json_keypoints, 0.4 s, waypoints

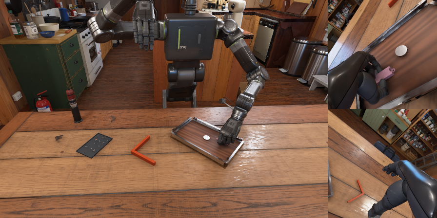R 462 -230 480, 0 0 -100, 100 0 0, 96, tips 15 -12 123, 21 106 124, 4 106 125, -13 107 122, -28 104 102. L 518 111 10, 0 -2 -100, -70 72 -2, 5, tips 17 -33 106, 18 -61 107, 6 -44 63, -10 -44 56, -22 -42 51. Base. Camera 1195 -221 658, -84 5 -54, 6 100 0
{"right": {"points": [462.1, -230.2, 600.3, 404.2, -230.1, 480.3, 520.2, -230.3, 480.3], "thumb": [15.0, -12.0, 123.1], "index": [21.1, 105.6, 124.2], "middle": [4.0, 106.2, 125.3], "ring": [-12.5, 106.7, 121.6], "little": [-28.2, 104.4, 102.2]}, "left": {"points": [518.3, 114.0, 130.1, 509.7, 120.2, 9.9, 527.2, 102.3, 10.4], "thumb": [17.4, -32.8, 105.7], "index": [18.3, -61.1, 107.0], "middle": [6.0, -44.5, 62.9], "ring": [-10.0, -43.7, 55.6], "little": [-21.6, -41.8, 50.8]}, "base": [0.0, 0.0, 0.000]}

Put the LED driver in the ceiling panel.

{"right": {"points": [462.1, -230.1, 600.5, 404.2, -230.0, 480.5, 520.2, -230.2, 480.5]}, "left": {"points": [518.0, 114.2, 129.0, 508.3, 121.4, 8.8, 527.8, 101.4, 9.3], "thumb": [17.2, -30.2, 106.3], "index": [18.0, -62.6, 107.1], "middle": [6.0, -44.5, 62.8], "ring": [-10.0, -43.1, 55.8], "little": [-21.1, -41.5, 50.9]}, "base": [0.0, -0.1, 0.000]}
